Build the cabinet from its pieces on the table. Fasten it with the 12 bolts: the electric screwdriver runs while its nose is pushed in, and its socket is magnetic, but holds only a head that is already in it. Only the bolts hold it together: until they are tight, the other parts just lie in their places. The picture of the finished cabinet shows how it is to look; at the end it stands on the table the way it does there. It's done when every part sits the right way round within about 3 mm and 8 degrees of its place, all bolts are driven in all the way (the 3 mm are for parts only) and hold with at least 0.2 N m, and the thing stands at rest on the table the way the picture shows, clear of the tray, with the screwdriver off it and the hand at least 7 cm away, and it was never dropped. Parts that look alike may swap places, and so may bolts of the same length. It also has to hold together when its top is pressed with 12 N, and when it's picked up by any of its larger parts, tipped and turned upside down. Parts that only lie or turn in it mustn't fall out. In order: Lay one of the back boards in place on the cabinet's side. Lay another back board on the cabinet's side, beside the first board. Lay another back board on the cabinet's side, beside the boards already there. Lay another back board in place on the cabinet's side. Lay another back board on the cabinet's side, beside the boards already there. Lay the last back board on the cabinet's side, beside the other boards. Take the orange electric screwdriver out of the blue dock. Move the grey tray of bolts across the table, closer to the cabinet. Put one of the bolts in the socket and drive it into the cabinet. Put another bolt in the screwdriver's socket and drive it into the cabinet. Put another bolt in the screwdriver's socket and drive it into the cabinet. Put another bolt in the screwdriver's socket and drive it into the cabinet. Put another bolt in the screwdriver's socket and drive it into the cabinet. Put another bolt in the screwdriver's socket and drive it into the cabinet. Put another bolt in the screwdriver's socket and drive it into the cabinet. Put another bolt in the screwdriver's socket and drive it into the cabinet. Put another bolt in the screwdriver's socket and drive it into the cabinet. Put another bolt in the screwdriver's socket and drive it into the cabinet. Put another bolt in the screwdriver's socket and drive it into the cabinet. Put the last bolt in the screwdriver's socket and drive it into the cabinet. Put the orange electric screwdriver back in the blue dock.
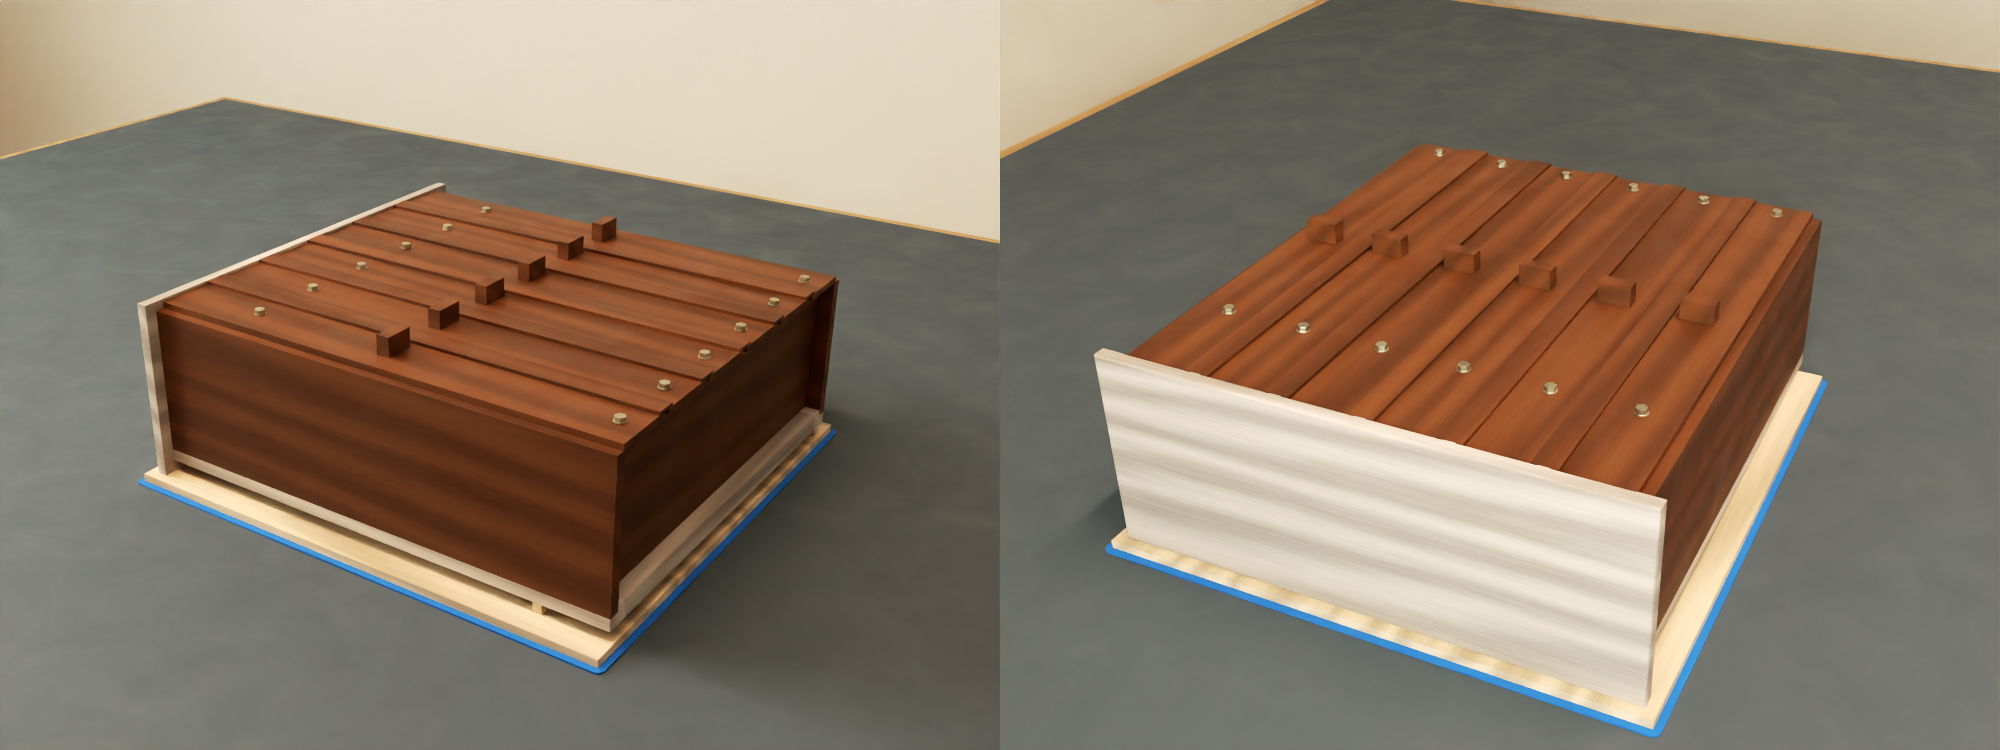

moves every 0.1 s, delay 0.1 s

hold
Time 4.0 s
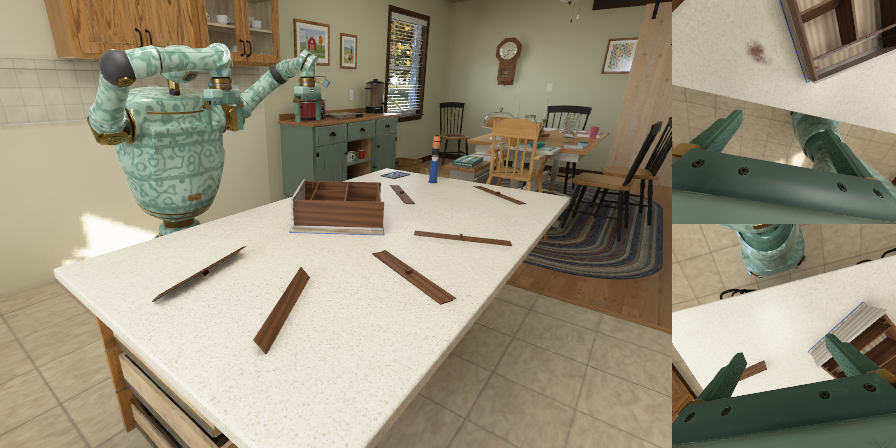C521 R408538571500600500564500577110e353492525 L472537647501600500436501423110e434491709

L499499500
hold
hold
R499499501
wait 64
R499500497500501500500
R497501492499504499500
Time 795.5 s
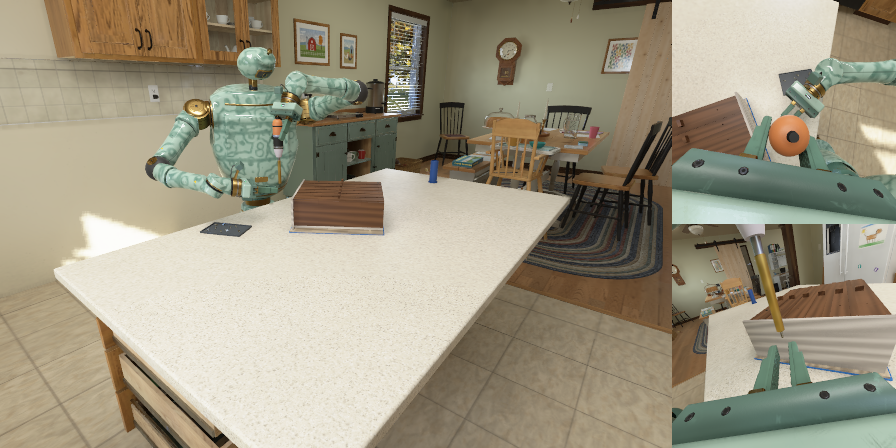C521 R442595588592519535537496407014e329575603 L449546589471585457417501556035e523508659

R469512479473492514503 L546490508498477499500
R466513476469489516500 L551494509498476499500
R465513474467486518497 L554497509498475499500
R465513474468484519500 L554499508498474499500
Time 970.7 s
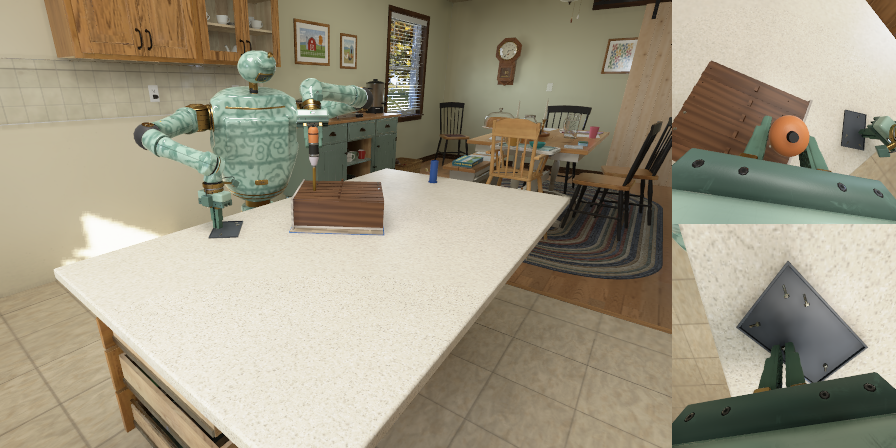C521 R397619557500600500588500452006e334545588 L480553579506585447401501489035e527516660

R505501500
R505501500
R505501501
R505501501
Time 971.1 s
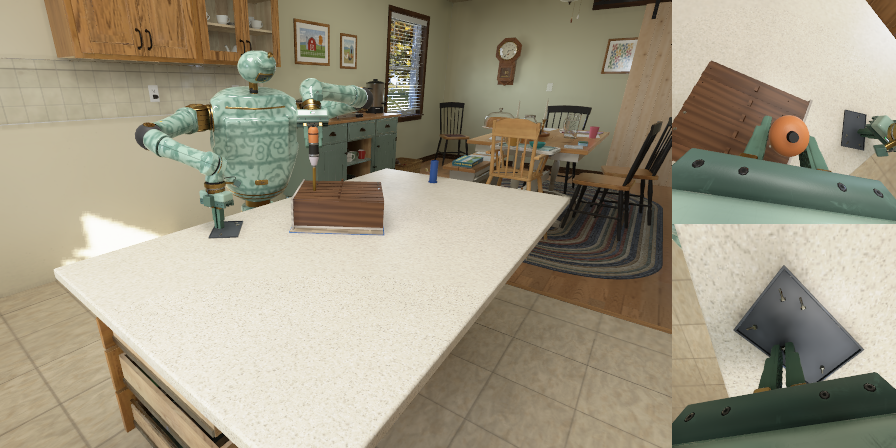C521 R398619557500600500588500452006e336546587 L480553579506585447401500489035e527516660

R504501500500500500503
hold
hold
R499500498
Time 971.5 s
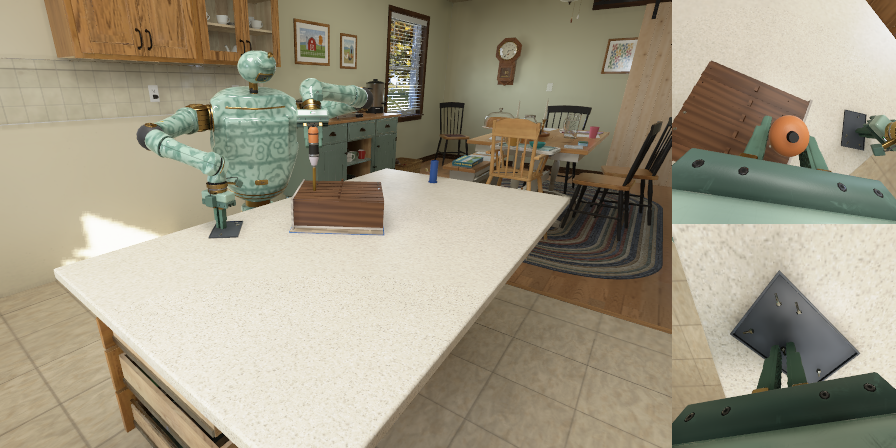C521 R400620557500600500588500452009e337546587 L480553579506585447401500489035e527516660

R498501497
R498502495
R498501494
R498501496
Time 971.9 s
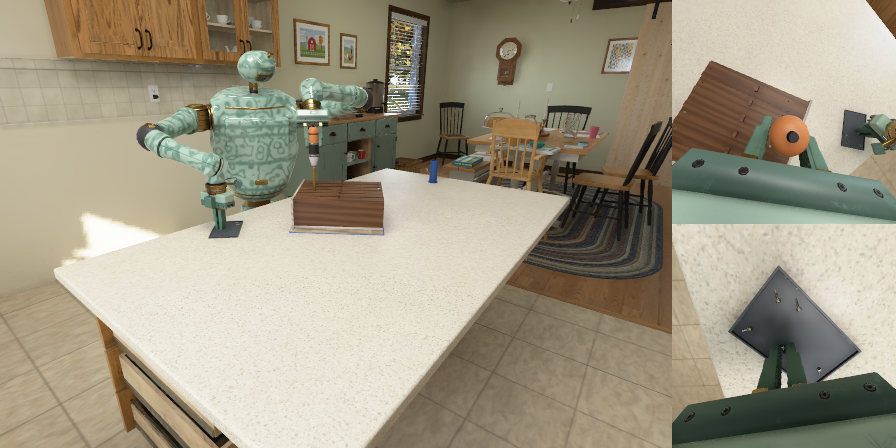C521 R399620556500600500588500452009e337546587 L480553579506585447401501489035e527516660

hold
R499500499
R500500499500500500497
hold
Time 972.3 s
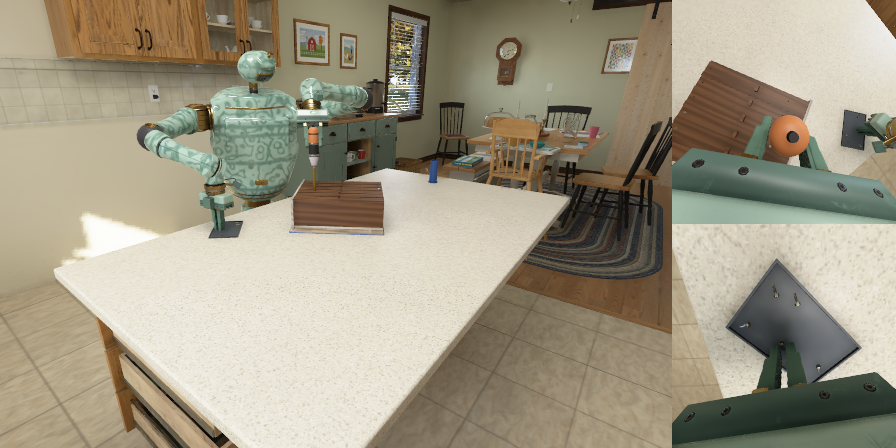C521 R398620555500600500588500452009e337546587 L480553579506585447401500489035e527516660

R500500500500500500497
hold
hold
R500500500500500500506
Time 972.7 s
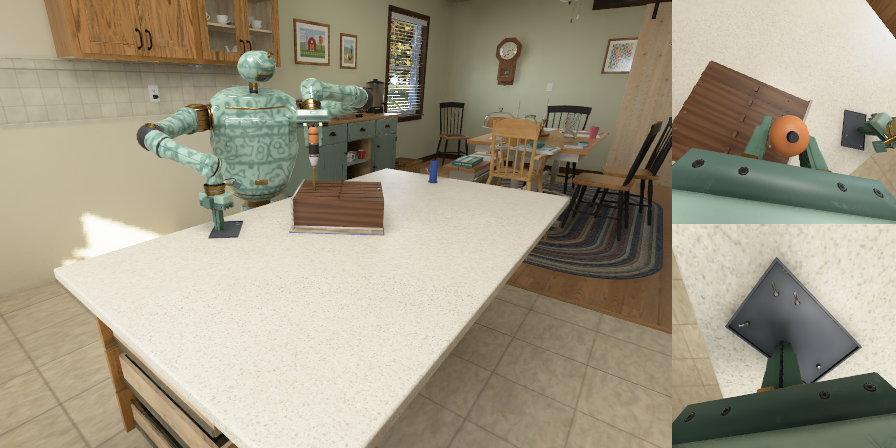C521 R398620555500600500588500452002e337546587 L480553579506585447401500489035e527516660

hold
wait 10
R501499500 L500503500501501500500
R501495501500501499500 L500497499501504500500
R504489504501502497500 L496489500501509500500
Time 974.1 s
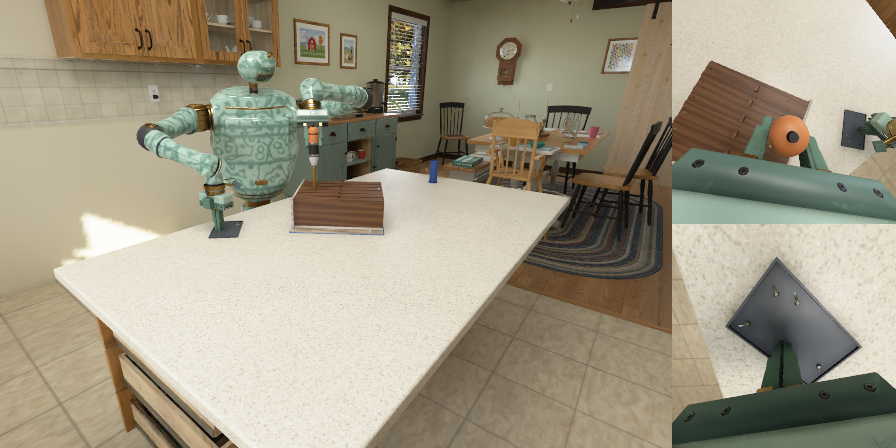C521 R398620555500600500588500452002e336546587 L480553579506585448400501490035e527516660

R511484510504505492500 L488482503500515500500
R520481517508508486500 L475476507499520500500
R528481524511512480500 L462482510499523501500
R535483528514515476500 L453491511500526500500
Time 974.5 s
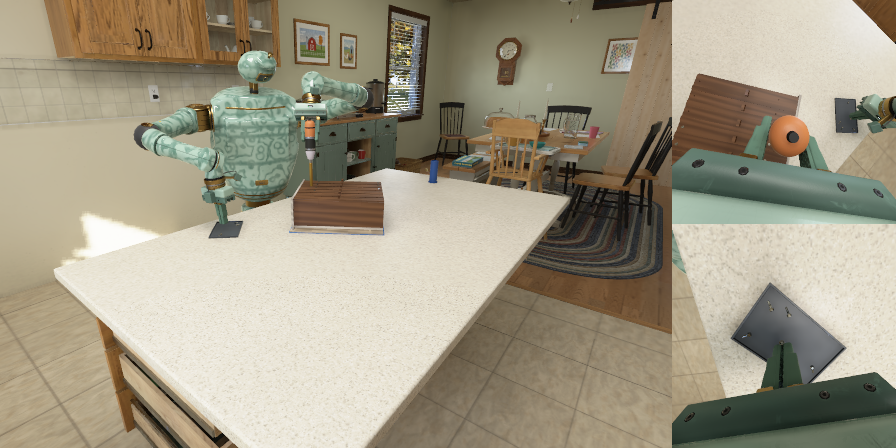C521 R405613560516598507582490443002e332547589 L473546581493585448401501515035e526516659

R539485531518516473500 L448497512500527500500
R542485532520516473500 L448501513500526500500
R543485533521515473500 L455504513500524500500
R542485532522514474500 L468507510500519501500
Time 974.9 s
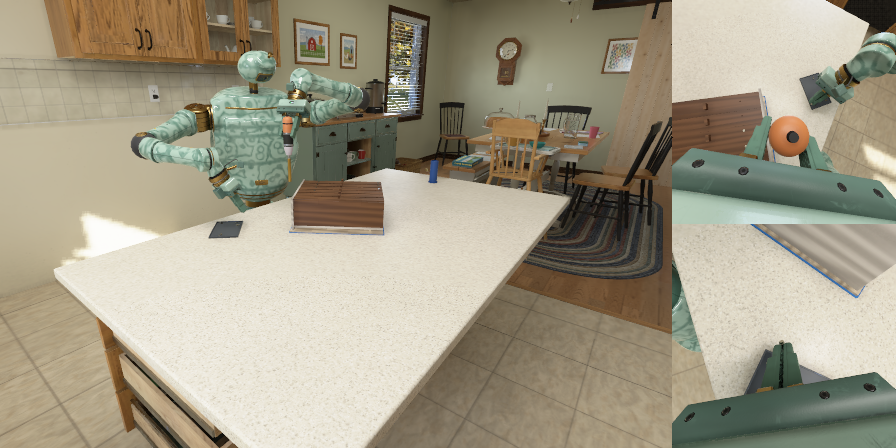C521 R422606573554581522560481422002e327559593 L451545586474585455414501551035e521518652

R541486531523512476500 L481509506500513501500
R537486528522510478500 L492508503500508500500
R532485523521508480500
R525485518517506483500
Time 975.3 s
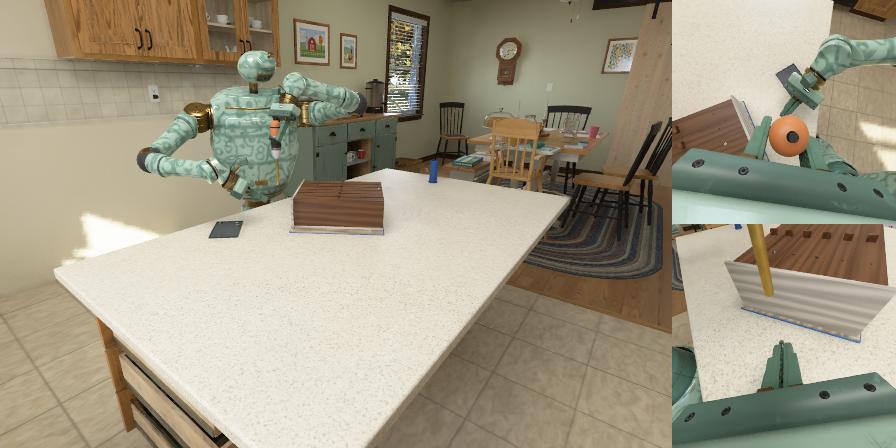C521 R439600585581549532541491409002e330573599 L444549588466585460425501566035e520522650

R515488512512504489500 L500498501
R507492508507503493500
hold
R501499501501500499500
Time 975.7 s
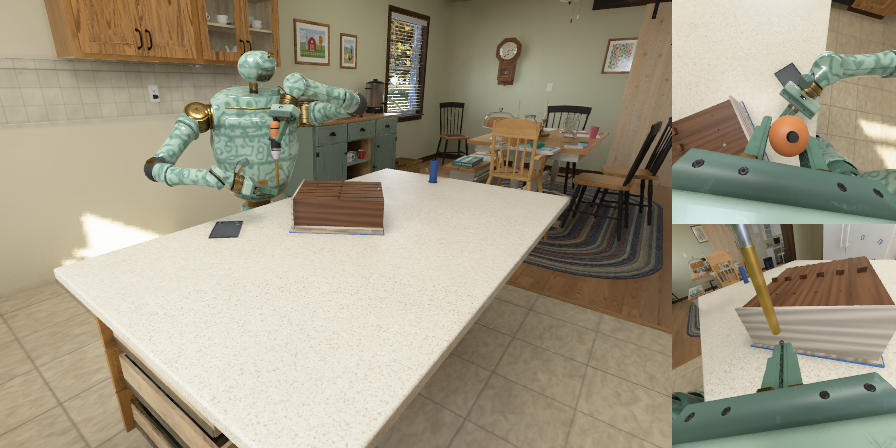C521 R445596589589531533535500406002e330579602 L444549588466585460425501566035e520522650

hold
hold
R499500501
hold
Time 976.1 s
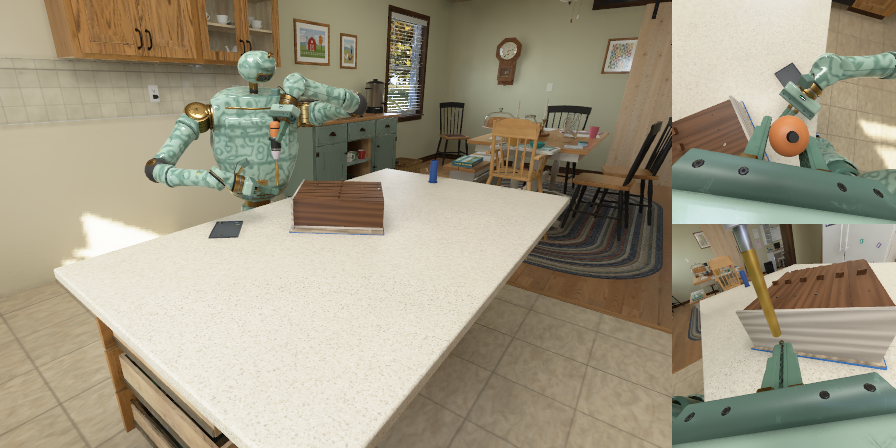C521 R445596589589531534535500406002e331579602 L444549588466585460425501566035e520522650

hold
hold
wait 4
R500498501500500500504
R500496502
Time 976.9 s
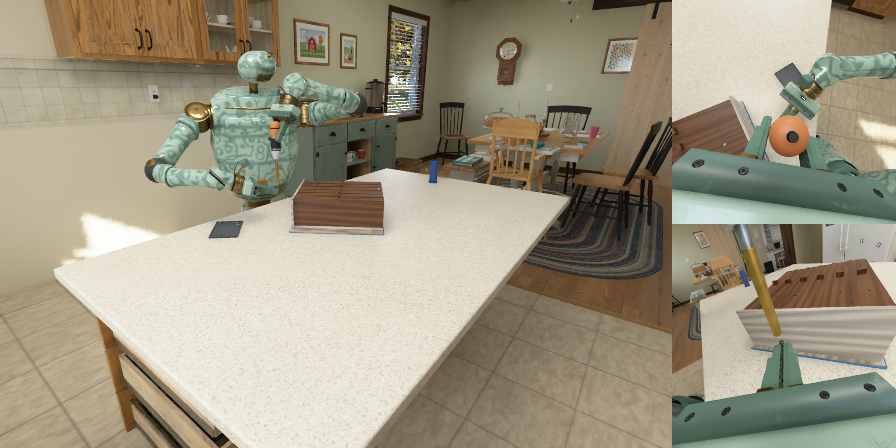C521 R445596589589531534535500406002e331579602 L444549588466585460425501566035e520522650

R501495502
R501494503
R500495503
R500496502
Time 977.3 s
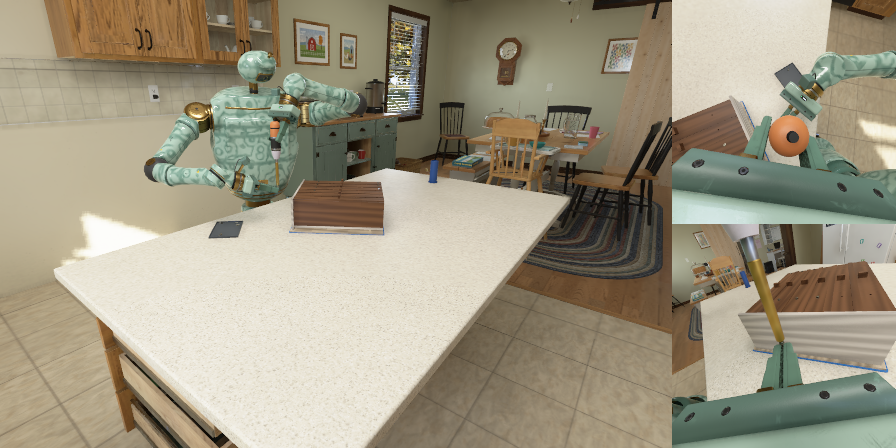C521 R445594590589531533535500406002e330578601 L444549588466585460425501566035e520522650

R500497501
R499498500
hold
R498499500
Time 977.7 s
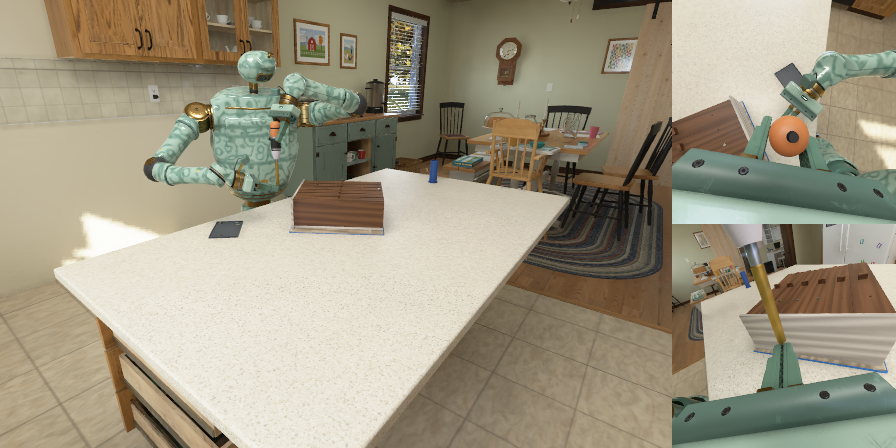C521 R445593589589531534535500406002e330578601 L444549588466585460425501566035e520522650

R498499500
R498498501
hold
R500498499500500498500
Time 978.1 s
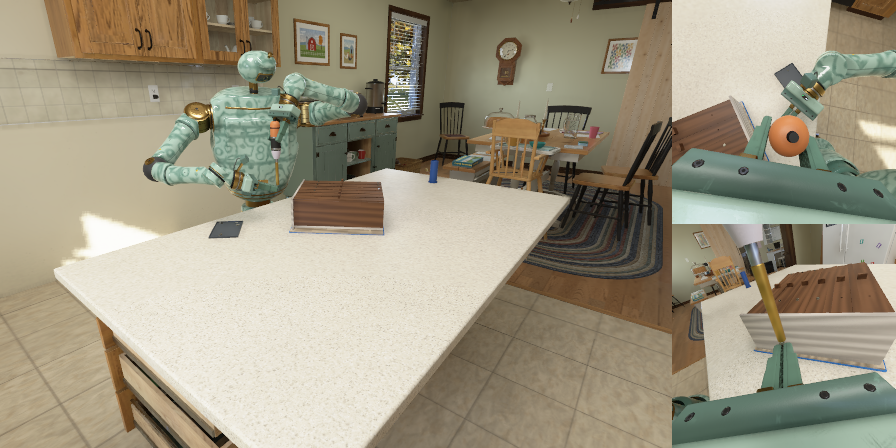C521 R444593589589531533535500406002e330578601 L444549588466585460425500566035e520522650

R501499498502500495500
R502499501503500491500
R502498503504500490500
R502498503503500492500
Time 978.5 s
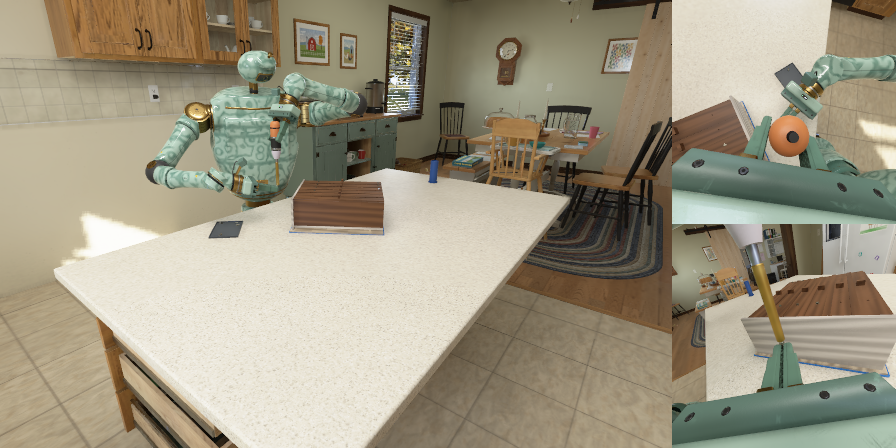C521 R445593589592520535535500406002e331583604 L444549588466585460425501566035e520522650

R502497502502500494500
R502494502
R501492502
R501492502
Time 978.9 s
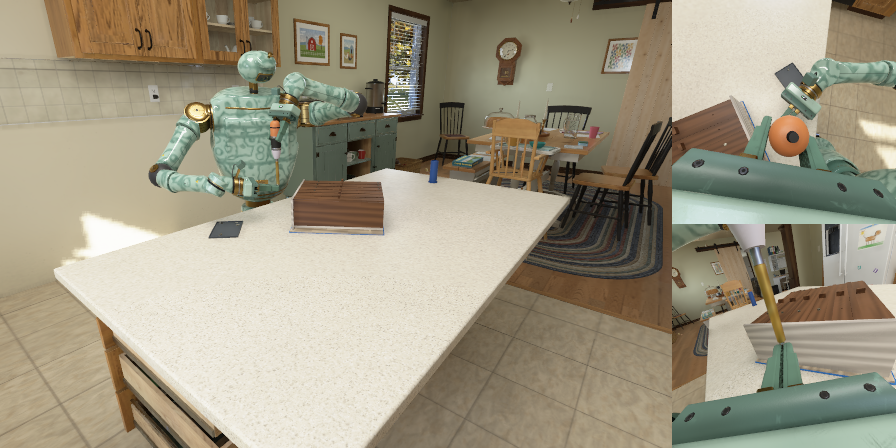C521 R446592590593515535535500406002e332584606 L444548588466585460425501566035e520521650

R501493501
hold
L499503500
L499502501
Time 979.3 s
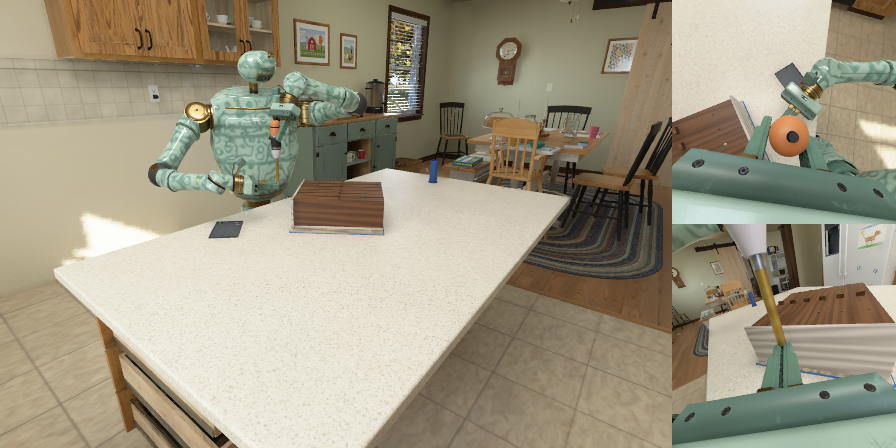C521 R446591590593515534535500406002e332584605 L444548588466585460424501566035e520521650

R500498501
R500500501
R499501501
R498501500
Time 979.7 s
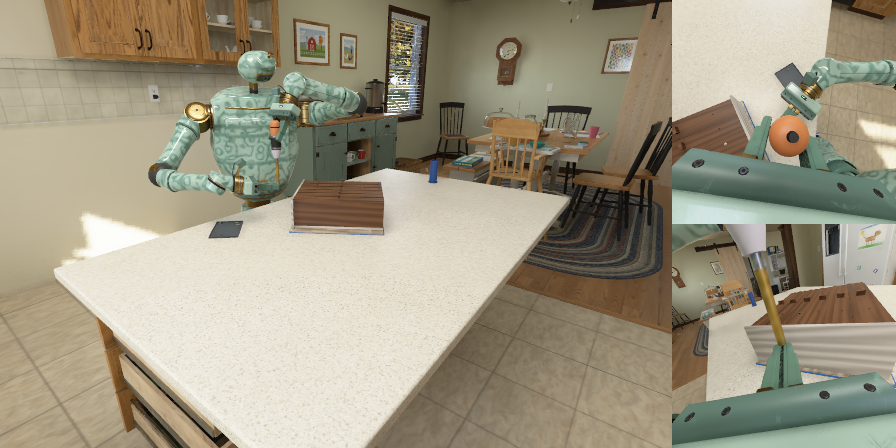C521 R446592590593515535535500406002e332584606 L444549588467586460425501566035e520521650

hold
hold
R500499501
hold
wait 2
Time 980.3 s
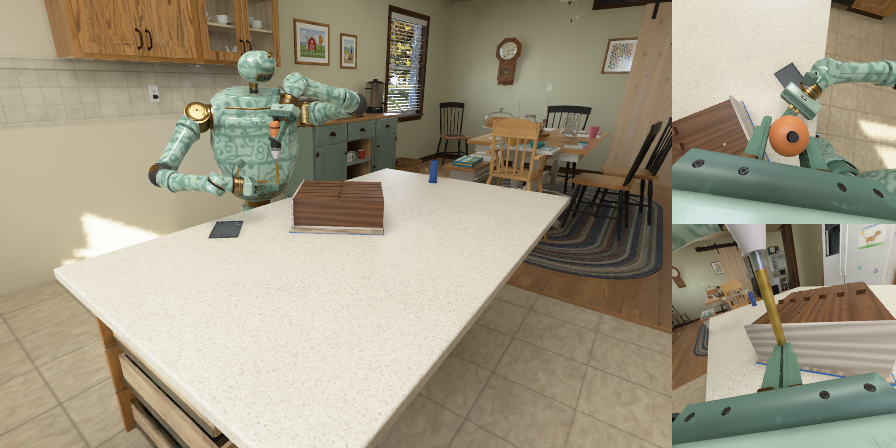C521 R446592590593515535535500406001e332585606 L444549588466585460425501566035e520522650

R499501501
R500502501
R500502500
hold
R499501501
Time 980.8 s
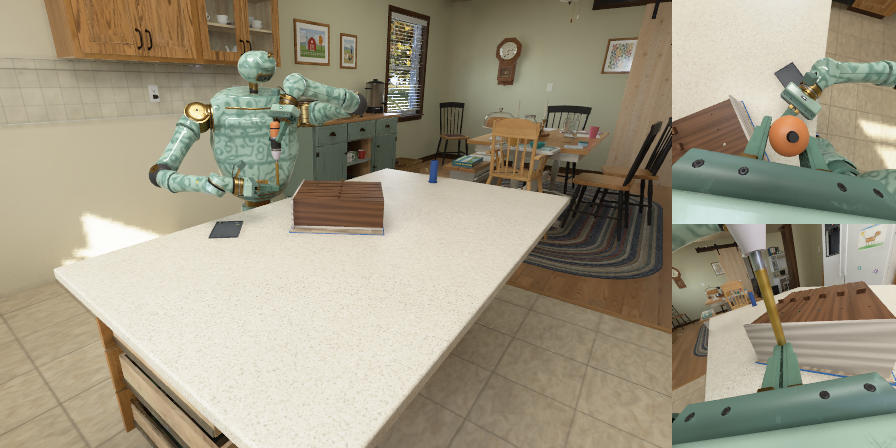C521 R446593590593514535535500406001e332585606 L444550588466585460425501566035e520522650

hold
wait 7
R500501501500500500514
R500501501500500500513
hold
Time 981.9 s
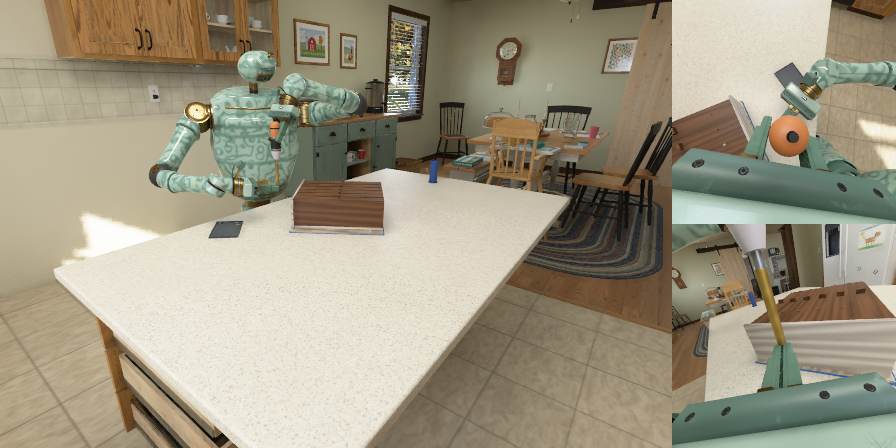C521 R446593590593514535535500406015e332585606 L444549588466585460425501566035e520522650

hold
R498499500 L501497501500499500500
R496500499500500501500 L504494501499497500500
R492502497503501505500 L512490500499493500500
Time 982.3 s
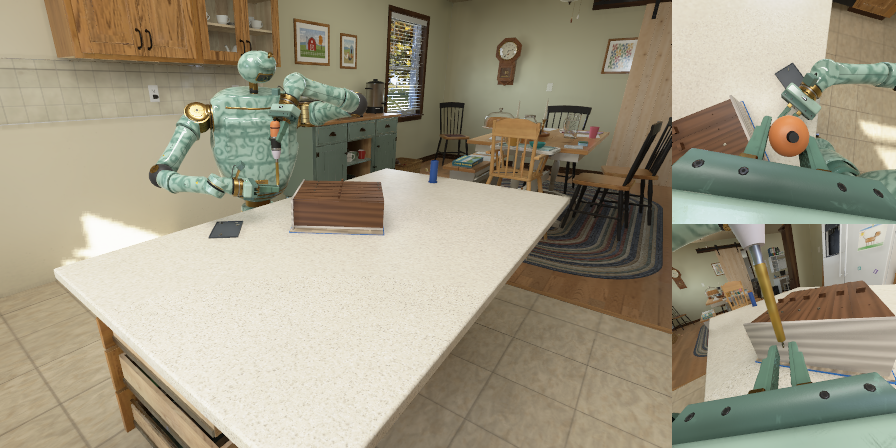C521 R445593589593514535535500406014e331585606 L445548588467585459423501564035e521521650

R487505496508503511500 L522487499499489500500
R484507494514505518500 L534487497498485499500
R482509491519508526500 L544490497498482499500
R482510491522511530500 L550493497498480499500
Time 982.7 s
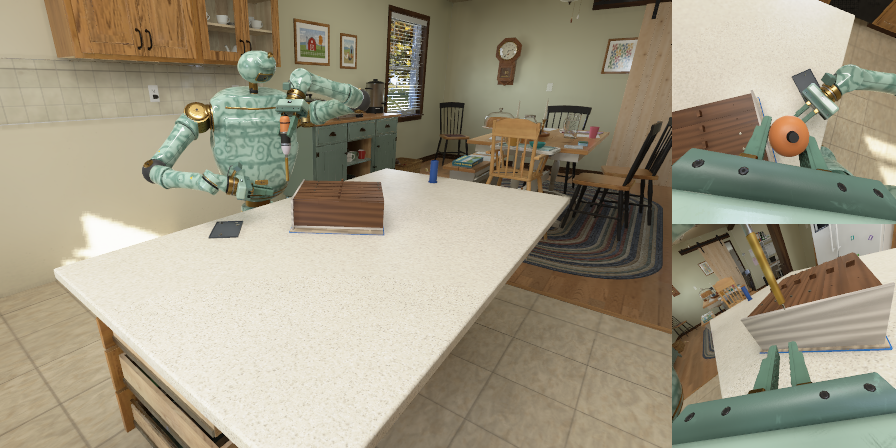C521 R439597587589531532525527407014e326577603 L458544587477584451412503547035e526517657

R481510491523515532500 L554496496498479498500
R480509490522518533500 L554498495498480498500
R480509490521520532500 L554499494498480498500
R480509490520522531500 L554500494499479498500
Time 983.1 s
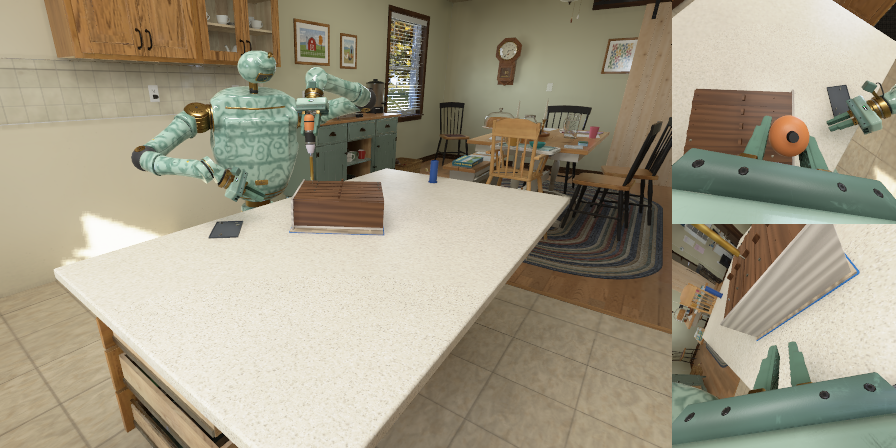C521 R430601582575560527481559421014e323564597 L482543584495583445402506518035e532517666

R479509490518525531500 L554498494499479498500
R478508490515527530500 L555497494498479498500
R479508490513529529500 L553497492498480498500
R480508490511531528500 L553497491499480497500
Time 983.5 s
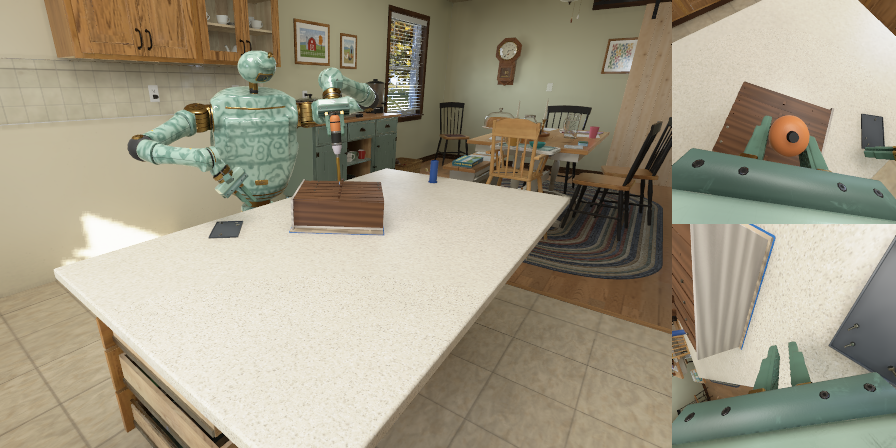C521 R421605578552583518430555455014e324554593 L506543580514582445401508487035e534517670

R480507491508532527500 L552497491499479497500
R480508492505533526500 L550499493499480498500
R483509493503534525500 L544502495499483498500
R486511494501534523500 L535505496500486498500
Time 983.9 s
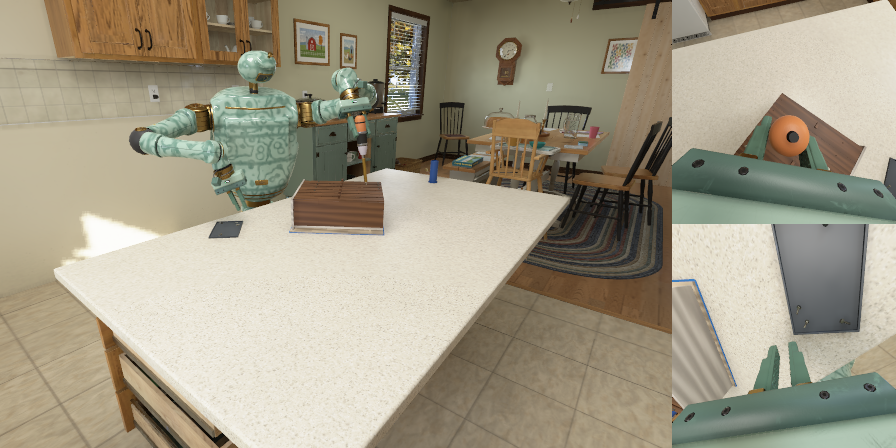C521 R413609574524597508403524502014e330548589 L527544576532581451409511459035e534517670

R491512497499532520500 L522508497500491498500
R494511500498526516500 L511508499500495499500
R497508501498517511500 L503506500
R498504501498509506500 L499503500
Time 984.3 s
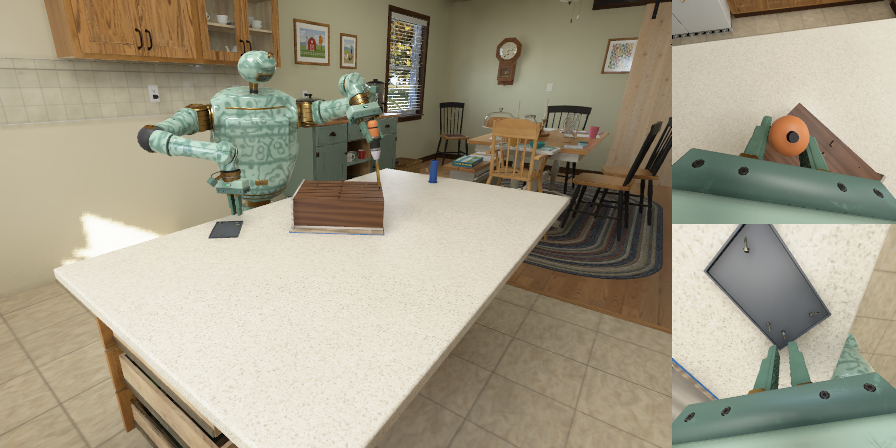C521 R410613573502600501408501539014e338547587 L534548575537581454414512450035e534519669

R499502501
R500500501500501501500
hold
hold
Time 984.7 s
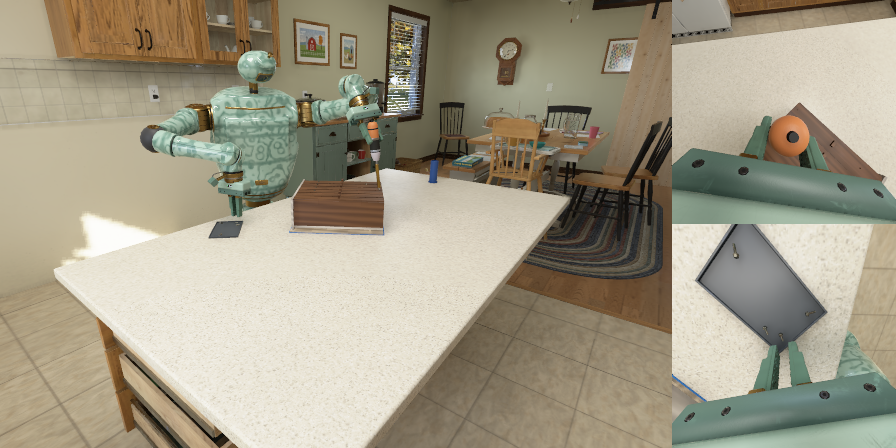C521 R410614573499600500409499542014e340547587 L534548575537581454414512451035e534519668

hold
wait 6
L500498502
L500499502499500499500
L500501502
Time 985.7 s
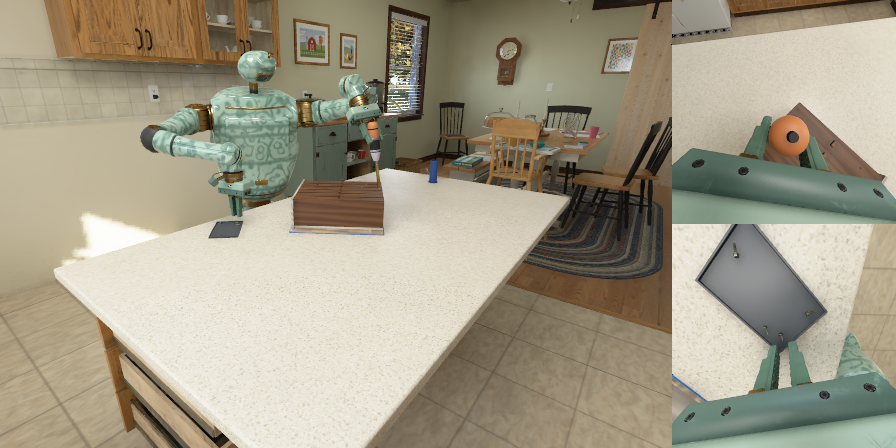C521 R410614573499600500409499542014e340547587 L534548575538580454414512451035e534519669

L499503502
L499502501
L499501501
L499501501
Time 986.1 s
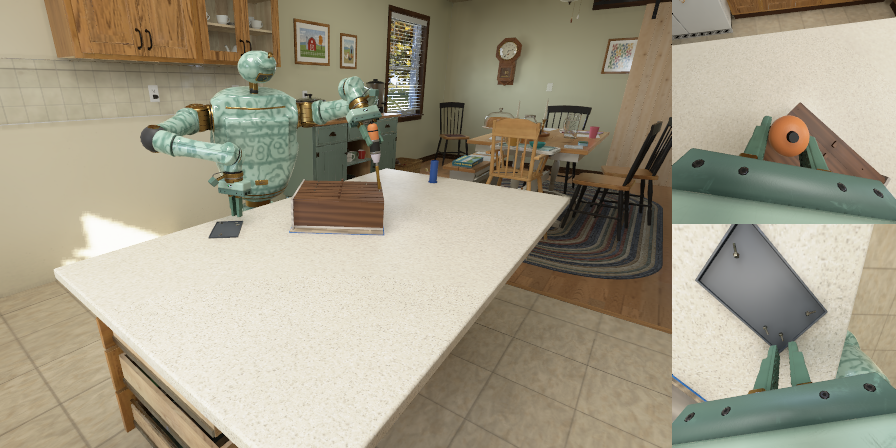C521 R410614573499600500409499542014e340547587 L534550575538580454414512451035e534520669

L498501501
hold
L499500501
L501499501501500503500
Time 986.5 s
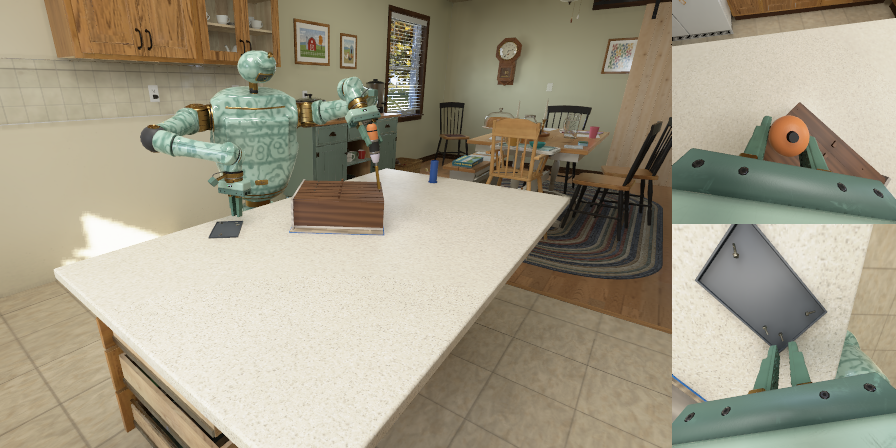C521 R410614573499600500409499542014e340547587 L533550576538580453414512451035e534520669

L504498501500500504500
L505498501500500504500
R499499501 L507499499500500505500
L508500500500500506500
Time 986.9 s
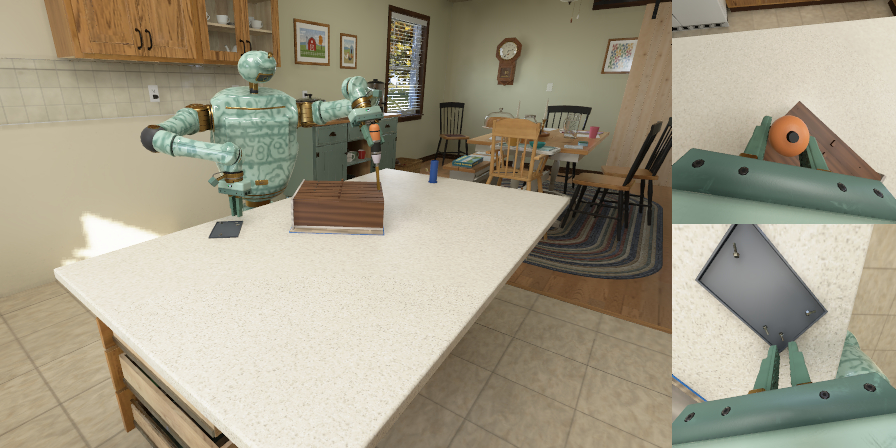C521 R410614573499600500409499542014e340547587 L536550575533582454413507451035e535521669

L508500502500500506500
L507499501500500505500
L506499500500500503500
L503500500500500502500
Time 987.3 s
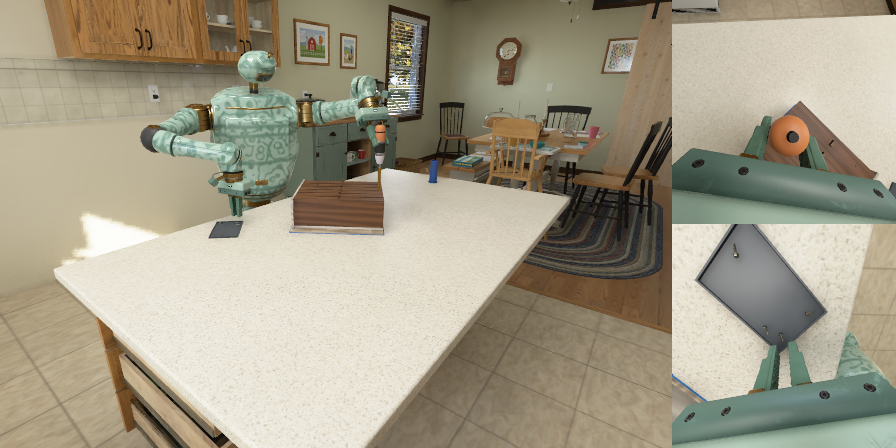C521 R410614573499600500409499542014e340547587 L539551575526585454413501451035e535522670

L501500501
hold
L500500501
hold
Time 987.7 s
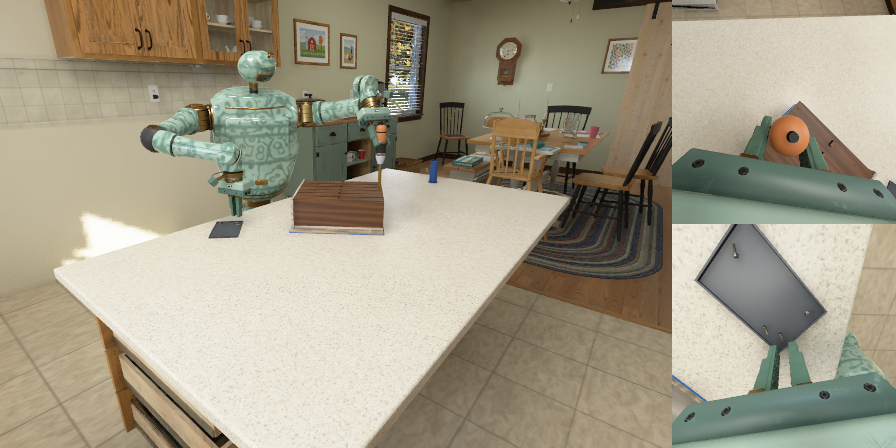C521 R410614573499600500409499542014e340547587 L540551575526585454413500451035e535522670

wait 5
L500499501
L500499502
hold
L500499503
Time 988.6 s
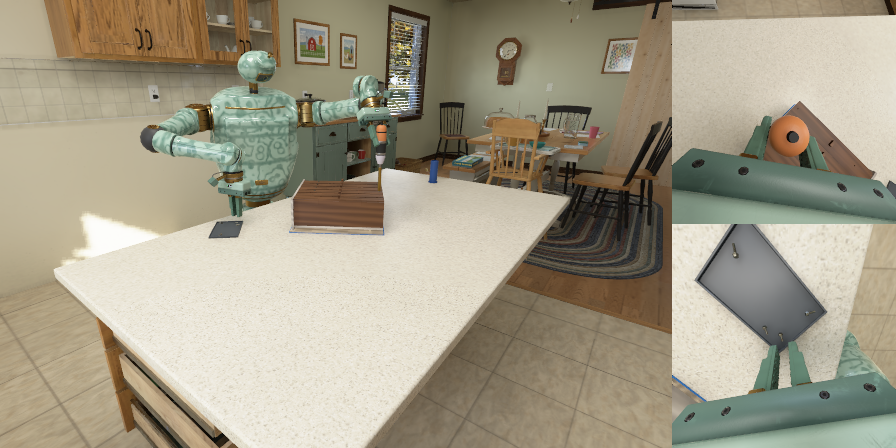C521 R410614573499600500409499542014e340547587 L540551575526585454413500451035e535522671

L500499502
L500500501
L500500499
L500500498501500499500
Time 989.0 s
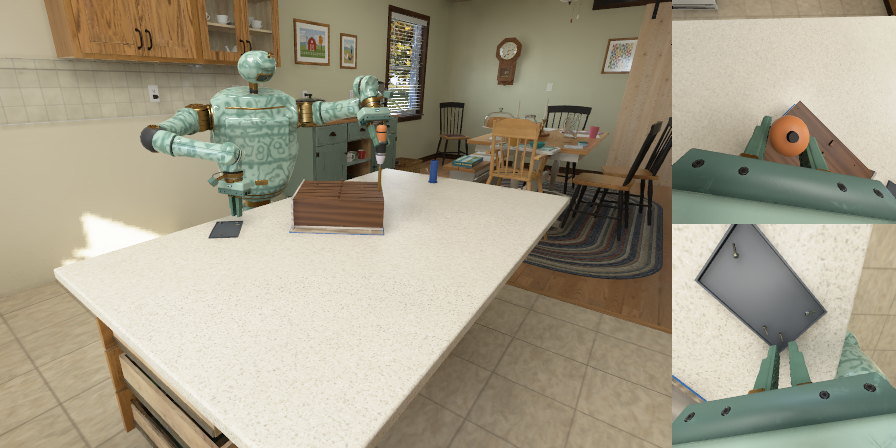C521 R410614573499600500409499542014e340547587 L540551575526585454413499451035e535522671

L500499498
L500500498
hold
L500499500
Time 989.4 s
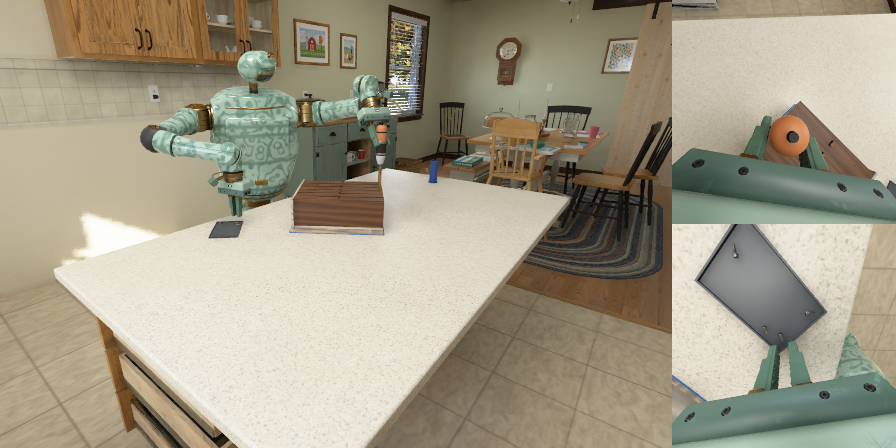C521 R410614573499600500409499542014e340547587 L540551575526585455413500451035e535522669

L500499501
L500499502
hold
hold
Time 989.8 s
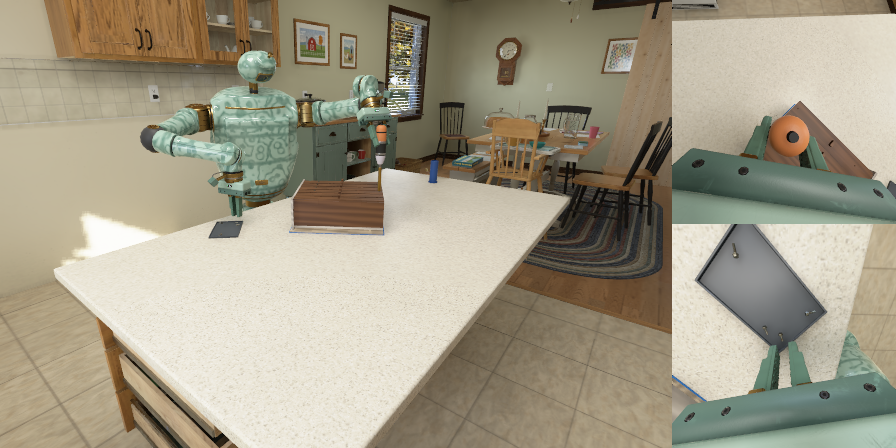C521 R410614573499600500409499542014e340547587 L539551575526585454413500451035e535522670

hold
hold
Le500518494
hold
L501502501
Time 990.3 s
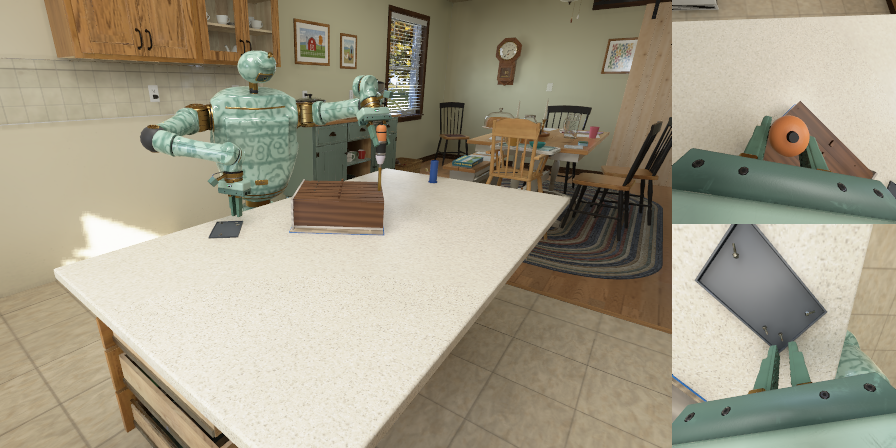C521 R410614573499600500409499542014e340547587 L539551575526585454413500451035e535527668

L500503501
L500504501
L500504500
L501504500
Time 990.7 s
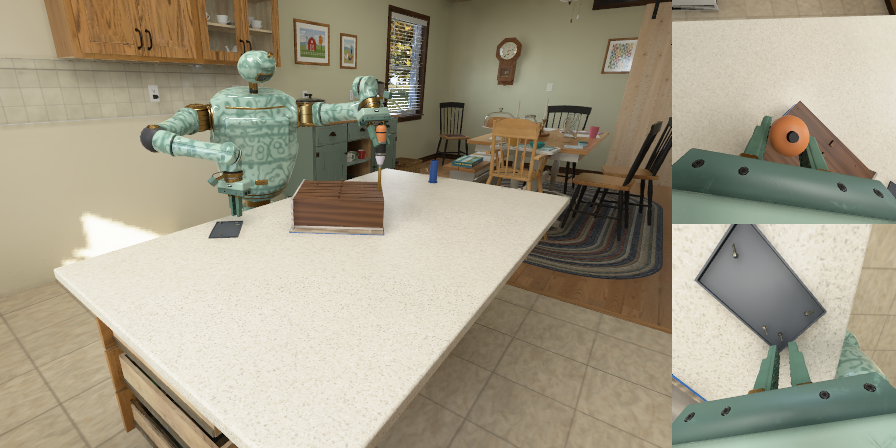C521 R410614573499600500409499542014e340547587 L539551575526585454413500451035e535527669

L501504500
L501505500
hold
hold
